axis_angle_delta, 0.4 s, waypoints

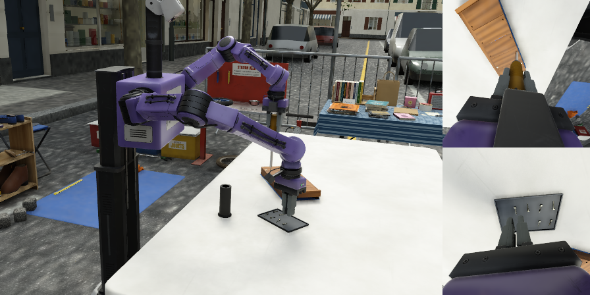R 606 -281 810, 2 2 -100, -80 59 -1, 10. L 519 93 993, 0 0 -100, -98 19 0, 29. Base. Camera 610 -1597 1392, -17 95 -28, 98 19 3

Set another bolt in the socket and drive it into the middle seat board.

right position: 0.1 0.0 -0.8; rotation: -0.36 -0.14 -0.92 0.4; gripper: 1.0
left position: 0.0 0.0 0.1; gripper: 0.0
